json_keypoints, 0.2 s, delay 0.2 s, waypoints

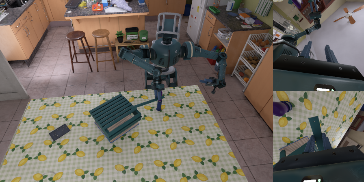R 523 -173 265, 41 0 -91, 81 47 36, 25. L 404 241 295, 7 -92 39, 61 35 71, 46. Base. Camera 1470 -436 1283, -72 7 -70, 12 99 -2
{"right": {"points": [474.6, -172.8, 375.0, 505.1, -183.7, 257.2, 541.8, -162.2, 273.5]}, "left": {"points": [395.3, 351.1, 247.5, 424.2, 252.5, 317.8, 384.0, 229.5, 271.3]}, "base": [0.0, 0.0, 0.000]}

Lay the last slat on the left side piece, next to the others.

{"right": {"points": [530.4, -260.0, 361.9, 548.3, -269.0, 243.2, 565.5, -258.7, 246.7]}, "left": {"points": [395.9, 350.1, 247.9, 424.6, 251.6, 318.3, 384.4, 228.6, 271.8]}, "base": [-0.6, 0.0, 0.000]}
